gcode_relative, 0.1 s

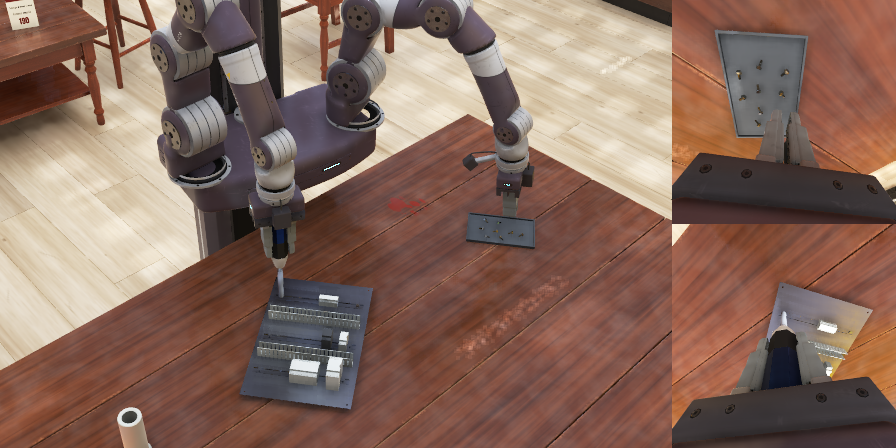R 304 -142 145, 2 0 -100, 26 97 0, 33. L 361 404 49, 3 13 -99, -65 76 8, 9. Base. Camera 1397 -709 1218, -65 41 -64, 53 85 1

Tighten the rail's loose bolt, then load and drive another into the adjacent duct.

T1 G91 G1 X0.0 Y0.0 Z0.0 A0.0 B0.0 C0.0 S0.4
T2 G91 G1 X-0.9 Y-0.3 Z0.3 A0.1 B-0.7 C4.1 S9.4
